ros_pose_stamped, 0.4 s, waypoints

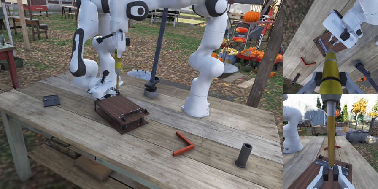R 438 -33 185, 0 100 0, 100 0 0, 9. L 437 -22 398, 1 1 -100, -75 -66 -1, 34. Camera 1263 511 648, -82 -38 -43, -45 89 8
right_pose: {position: {x: 0.4376, y: -0.0331, z: 0.1847}, orientation: {x: -0.501, y: -0.501, z: -0.499, w: 0.499}}
right_gripper: {position: 0.0087}
left_pose: {position: {x: 0.4367, y: -0.0223, z: 0.3983}, orientation: {x: -0.912, y: 0.411, z: 0.000, w: 0.007}}
left_gripper: {position: 0.0338}

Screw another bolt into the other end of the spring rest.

right_pose: {position: {x: 0.4371, y: -0.0518, z: 0.1809}, orientation: {x: -0.500, y: -0.501, z: -0.500, w: 0.499}}
right_gripper: {position: 0.0094}
left_pose: {position: {x: 0.4365, y: -0.0224, z: 0.3978}, orientation: {x: -0.912, y: 0.411, z: 0.002, w: 0.007}}
left_gripper: {position: 0.0000}
